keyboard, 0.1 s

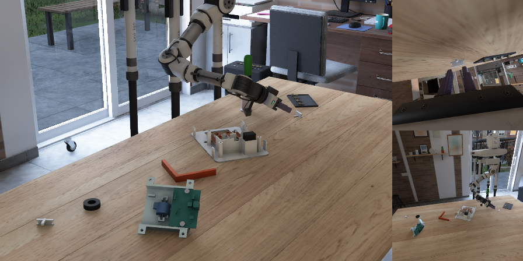R 346 736 2056, 80 51 32, -37 -1 93, 22. Base. Camera 779, 0 37 93, 100 0 0

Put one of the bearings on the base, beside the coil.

> d7 f5 w3
